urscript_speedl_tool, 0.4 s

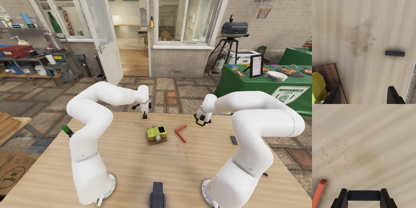R 385 712 570, 1 100 0, 82 -1 -57, 48. L -94 679 637, 0 100 -1, -5 1 100, 66. Camera 816, 0 66 75, 100 0 0

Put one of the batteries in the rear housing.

speedl(in_tool([-0.156, -0.156, -0.045, -0.01, 0.00, 0.45]), a=5) # right
rq_move(146) # right
speedl(in_tool([0.071, 0.125, 0.083, -0.02, 0.01, 0.16]), a=5) # left
rq_move(65) # left
